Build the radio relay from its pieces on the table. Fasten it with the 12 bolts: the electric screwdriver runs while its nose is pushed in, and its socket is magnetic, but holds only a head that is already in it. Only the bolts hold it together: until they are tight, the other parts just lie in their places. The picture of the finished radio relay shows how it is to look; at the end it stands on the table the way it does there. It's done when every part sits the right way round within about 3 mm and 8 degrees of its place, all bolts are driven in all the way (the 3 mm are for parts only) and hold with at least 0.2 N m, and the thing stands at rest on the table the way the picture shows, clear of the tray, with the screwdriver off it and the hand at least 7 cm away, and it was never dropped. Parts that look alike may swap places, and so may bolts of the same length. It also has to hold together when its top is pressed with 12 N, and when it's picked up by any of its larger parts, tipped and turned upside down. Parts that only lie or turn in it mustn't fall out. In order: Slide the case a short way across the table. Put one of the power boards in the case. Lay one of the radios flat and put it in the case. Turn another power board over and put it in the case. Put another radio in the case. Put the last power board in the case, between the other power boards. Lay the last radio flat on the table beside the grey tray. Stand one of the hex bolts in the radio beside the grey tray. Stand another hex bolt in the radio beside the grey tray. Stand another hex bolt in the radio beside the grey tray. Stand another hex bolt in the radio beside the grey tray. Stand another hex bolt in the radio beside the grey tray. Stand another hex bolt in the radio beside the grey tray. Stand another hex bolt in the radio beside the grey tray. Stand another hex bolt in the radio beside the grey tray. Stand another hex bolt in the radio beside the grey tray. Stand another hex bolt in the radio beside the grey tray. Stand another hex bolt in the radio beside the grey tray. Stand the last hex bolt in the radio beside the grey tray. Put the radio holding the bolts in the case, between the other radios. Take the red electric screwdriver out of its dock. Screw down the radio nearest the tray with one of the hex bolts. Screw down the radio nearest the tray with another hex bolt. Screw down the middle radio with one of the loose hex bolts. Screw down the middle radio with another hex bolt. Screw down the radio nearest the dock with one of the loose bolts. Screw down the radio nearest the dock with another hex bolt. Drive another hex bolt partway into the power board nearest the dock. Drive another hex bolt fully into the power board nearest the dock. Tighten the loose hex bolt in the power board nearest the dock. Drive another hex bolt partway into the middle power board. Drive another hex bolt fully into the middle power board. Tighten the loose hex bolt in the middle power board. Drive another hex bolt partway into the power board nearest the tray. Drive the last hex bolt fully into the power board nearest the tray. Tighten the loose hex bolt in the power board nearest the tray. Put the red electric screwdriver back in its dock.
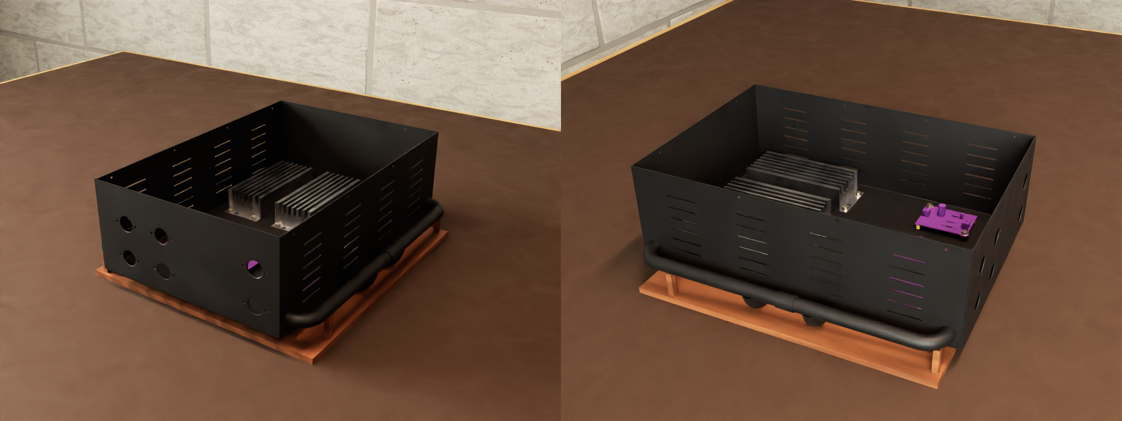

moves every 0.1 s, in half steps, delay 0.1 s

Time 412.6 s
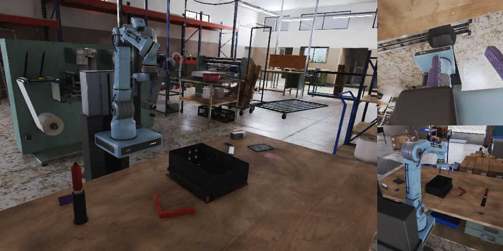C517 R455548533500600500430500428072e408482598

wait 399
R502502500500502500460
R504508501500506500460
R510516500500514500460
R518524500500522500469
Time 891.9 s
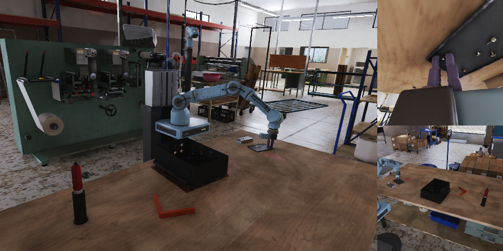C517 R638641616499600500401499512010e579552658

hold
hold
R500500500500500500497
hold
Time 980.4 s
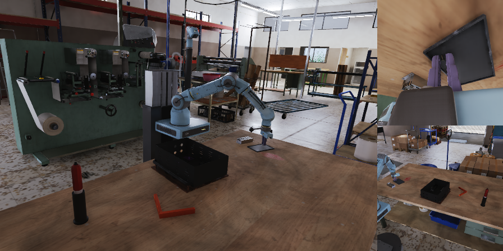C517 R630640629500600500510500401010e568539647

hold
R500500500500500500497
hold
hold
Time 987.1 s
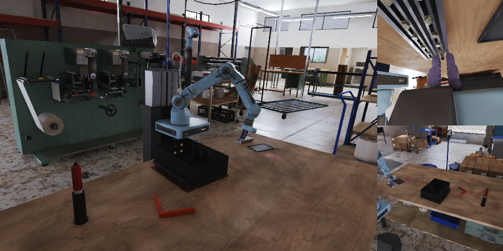C517 R594634636464591477554500416009e565523662

R500498500
R498490502
R497482505
R494476519505500493500
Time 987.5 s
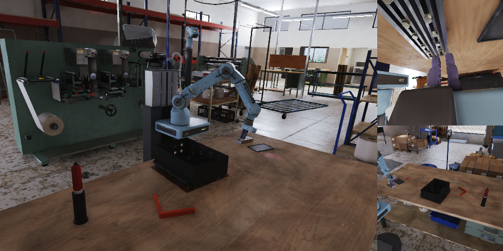C517 R594633637464591477554500416010e564522662

R491476533511500484500
R490476541513502478500
R492480541515502478540
R493486533511502484540
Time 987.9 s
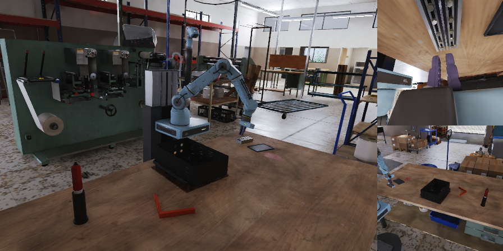C517 R593628643474595483554500416010e557514663

R494492519506502489540
R498496510503500495529
hold
hold
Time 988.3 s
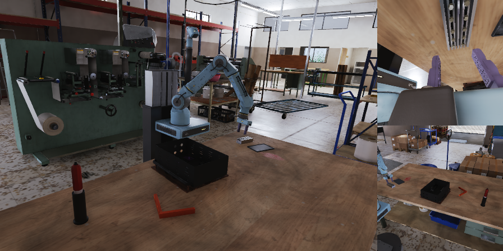C517 R591626648482598489553500415059e552510662

hold
hold
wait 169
R500500500500500500494
R502504500
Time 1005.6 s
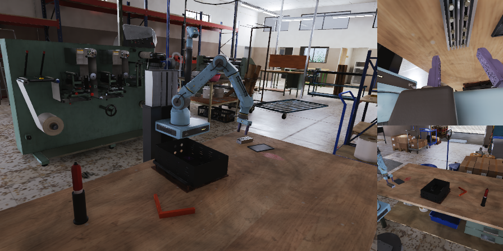C517 R591626648482598489553500415059e552510662

R508508502
R520518504
R531528506
R534536505
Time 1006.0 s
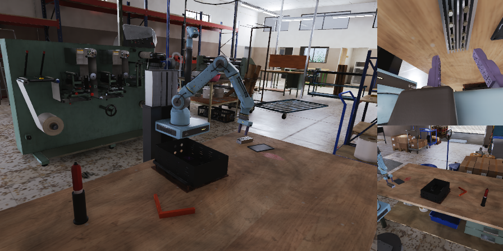C517 R593628648482598489553500415053e555512662

R526538503500502500500
R514534501
R506526499500500500500
R502516500
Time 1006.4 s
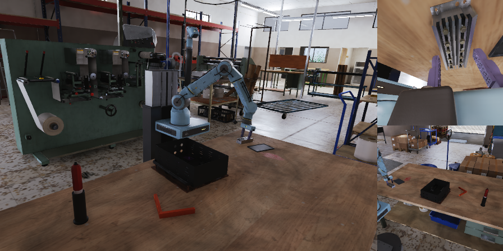C517 R599636649482598489552500415053e561519661

R502512498
R500506498
R500502498500500500489
R500500500
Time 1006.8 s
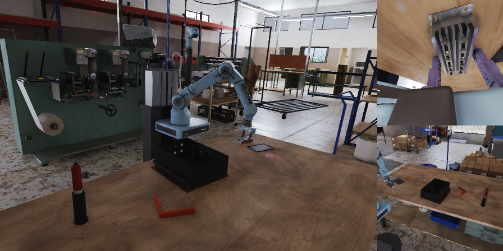C517 R599638649482598489553500415053e563521661

hold
R500500502500500500494
hold
hold
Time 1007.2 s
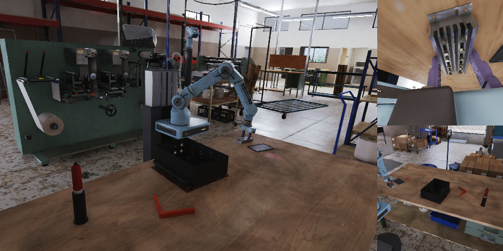C517 R600638648482598489553500415046e563521661

hold
hold
hold
hold
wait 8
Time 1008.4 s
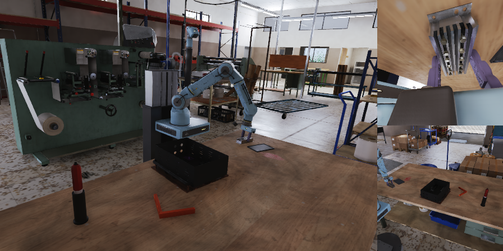C517 R599638649482598489553500415046e563521661

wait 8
R500494500
R500484500
R500464500
R498442500
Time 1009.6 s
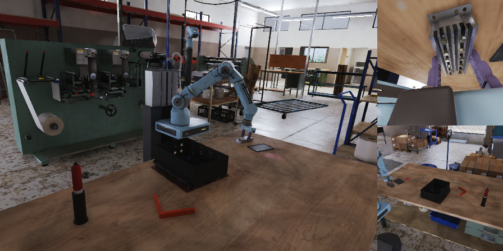C517 R599637649482598489553500415046e562520661

R498426502
R502418502
R504412499
R502412498
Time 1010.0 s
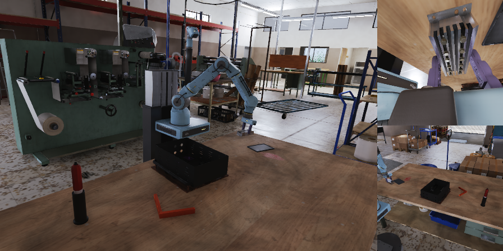C517 R599622649482598489553500415046e554512663

R500418498
R500430500
R500450498
R500468498
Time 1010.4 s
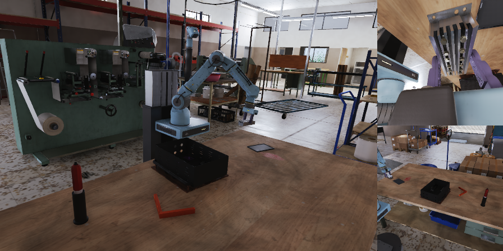C517 R600605649482598489553500415046e546504666

R498484500
hold
hold
hold
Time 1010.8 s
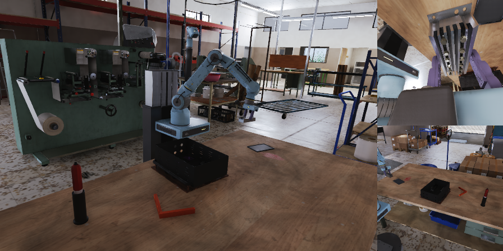C517 R599601649482598489553500415046e544502667

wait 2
B500498500
B500494500
B500488500
B501482500
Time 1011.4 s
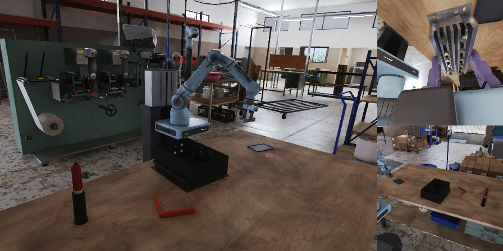C517 R598601648482598489553500415046e543502666

B501475500
B500470500
B501465500
B501459499
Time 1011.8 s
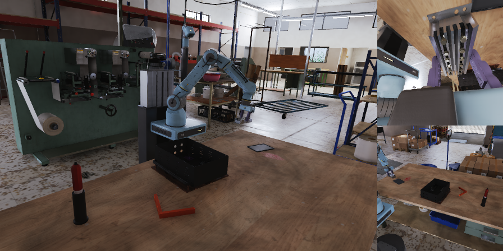C517 R590601639482598489553500415046e536502658

B500454499
B501450500
B502447500
B501443499
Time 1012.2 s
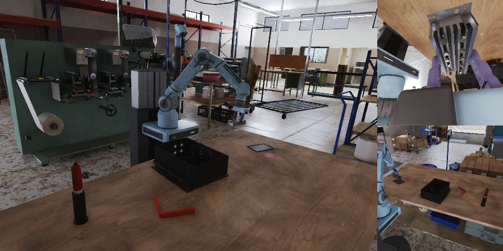C517 R576601624482598489553500415046e523502644

B501438499
B502436500
B502434500
R500498500 B501432500
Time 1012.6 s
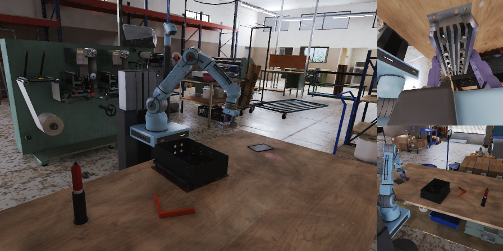C517 R557601604482598489552500415046e504502625

B501431499
B502429499
B502428499
B502430500
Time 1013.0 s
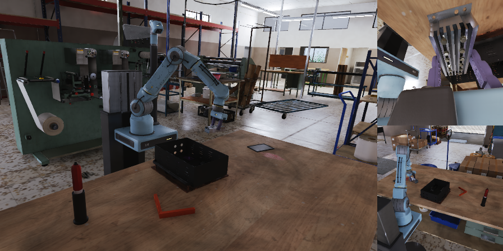C517 R535601582482598489552500415046e483502603

B502432500
B501432500
B501434499
B502436499
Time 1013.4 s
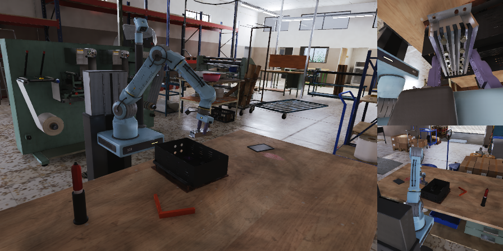C517 R514601560482598489552500415046e462502581

B502438499
B502442500
B502445500
B501450500
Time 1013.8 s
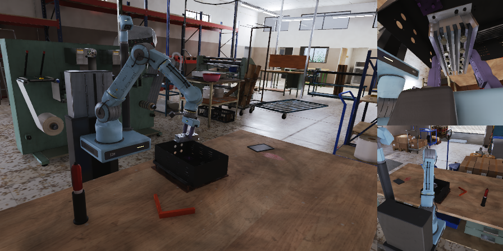C517 R496601540482598489552500415046e443502561

B501454500
B501459500
B501464499
B501470499
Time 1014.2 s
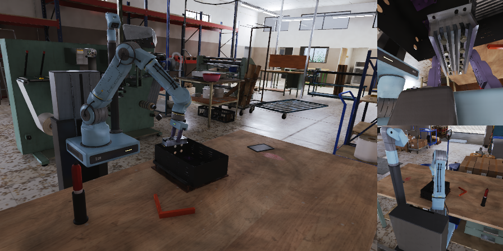C517 R482601526482598489552500415046e429502546

B501476500
B500482500
B500487500
B501493500
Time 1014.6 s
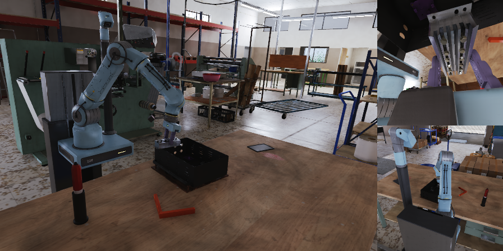C517 R475601519482598489552500414046e421502538

hold
hold
hold
hold
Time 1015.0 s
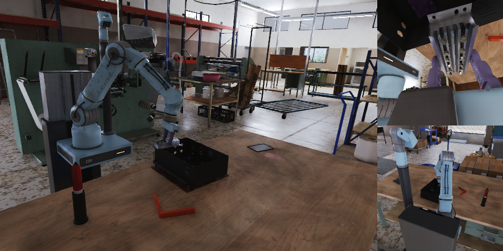C517 R475601519482598489552500415046e420502537

hold
hold
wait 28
R502498500500498500500
R504498499500494500500
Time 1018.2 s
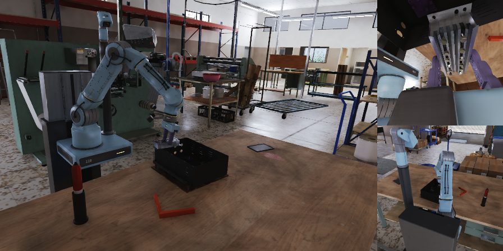C517 R475601518482598489552500415046e420502537

R509500498500488500500
R515500495498480500500
R522500492498474500500
R524502491500468500500
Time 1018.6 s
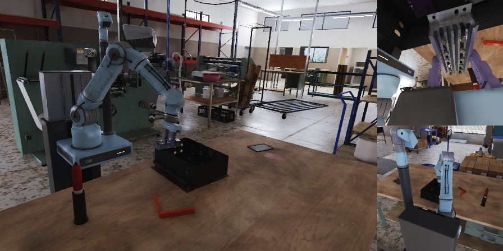C517 R477601518483598487560500420046e421503536

R527504489500464500500
R529504489500464500500
R531502490500464500500
R531502488498464500500
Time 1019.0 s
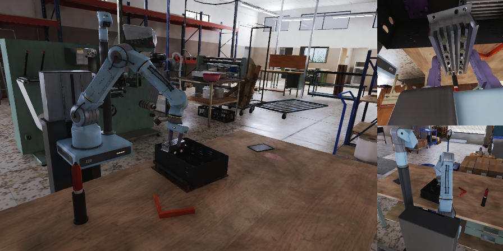C517 R483602516486598484578501438046e423506534

R529502489498464500500
R527502489500462498500
R527502489500464498500
R529502487500464500500
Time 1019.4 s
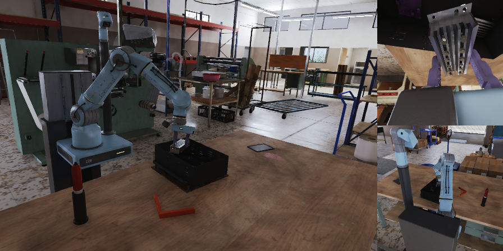C517 R489603513491598480593501462046e426508532

R531502490500464500500
R531504490498464500500
R529502489498464500500
R529500489500464498500
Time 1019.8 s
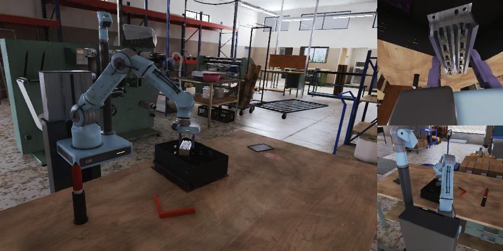C517 R496604511496597478599501489046e428512530

R527502489500464498500
R527502489500462500500
R528502493500462500500
R529502489500464500500
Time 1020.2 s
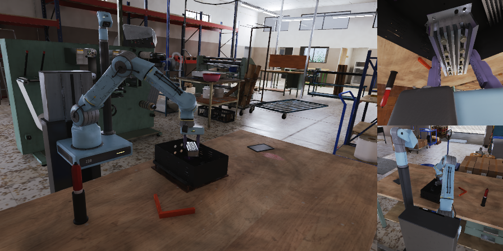C517 R502605508503598478598501518046e430515526

R529502489500464498500
R529502489500464498500
R528506491498464500500
R531516490498464500500
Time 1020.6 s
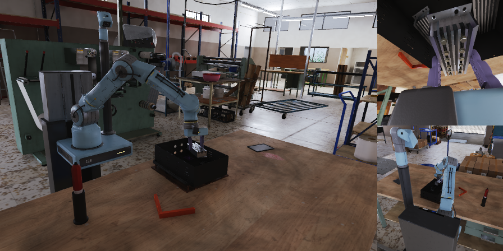C517 R508606506509598480590501544046e431518522

R526538491500468500500
R516566493500480498500
R505582497
R500574502
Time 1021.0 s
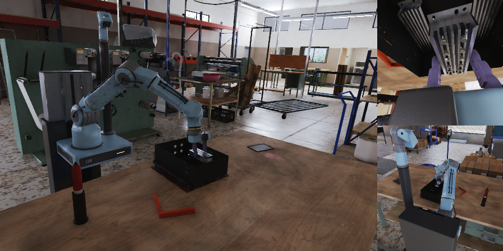C517 R513614504513597481578501563046e435526518

R500558502
R502538502
R500524500
hold
